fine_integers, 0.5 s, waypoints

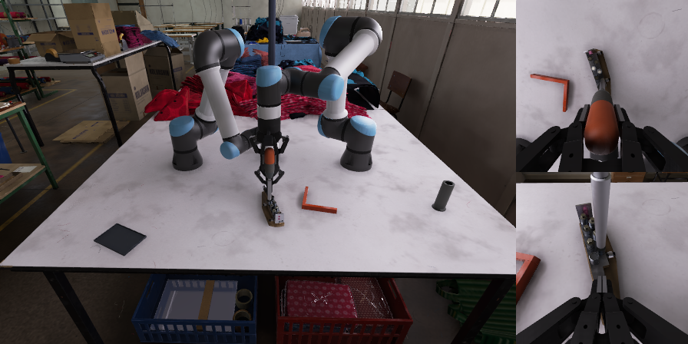R 348 -10 51, 69 0 -73, -1 -100 0, 0. L 416 -10 229, 2 2 -100, -4 -100 -2, 35. Camera 1267 -17 686, -85 -3 -52, -3 100 -1
34777,-967,5139,29169,-123,11616,0,41575,-1048,22920,-31245,564,-321,3504

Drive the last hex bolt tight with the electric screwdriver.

34780,-969,4645,29208,-80,11490,0,41551,-978,22241,-31260,566,-349,2591
